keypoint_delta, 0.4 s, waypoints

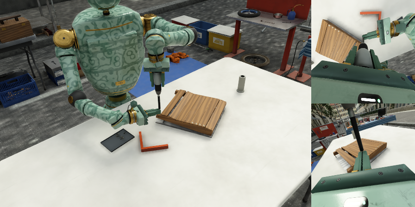R -34 753 1020, 91 12 40, 40 0 -92, 2. L -25 597 1023, 0 100 0, -99 0 11, 36. Base. Camera 893, -3 57 82, 100 6 0

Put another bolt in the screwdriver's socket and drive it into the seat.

R500499500502499496498499504 L500505500508501498488501500
